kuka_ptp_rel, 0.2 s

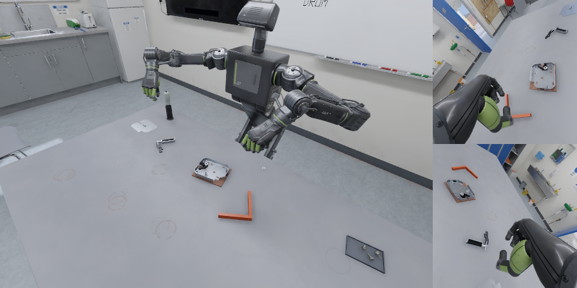R joints 63 71 -45 108 92 -73 -7, 464 -294 247, 0 0 -100, 76 65 0, 14, tips 17 27 106, 17 67 107, 6 43 74, -10 40 66, -21 39 59. L joints 63 72 -47 111 89 -72 0, 459 308 241, -1 -1 -100, -82 57 0, 13, tips 17 -27 107, 17 -67 108, 7 -43 74, -10 -40 66, -22 -39 59. Torso joints 383. Base. Camera 976 558 714, -59 -50 -63, -66 75 2

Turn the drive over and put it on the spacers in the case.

R: PTP_REL {A1 -0.03, A2 0.07, A3 0.03, A4 0.05, A5 0.05, A6 0.03, A7 -0.02}
R: GRIP(13.7)
L: PTP_REL {A1 0.01, A2 0.04, A3 0.01, A4 0.09, A5 0.00, A6 0.00, A7 0.06}
L: GRIP(13.1)
SET_base({forward 4.1, left -35.4, turn_left -0.01})
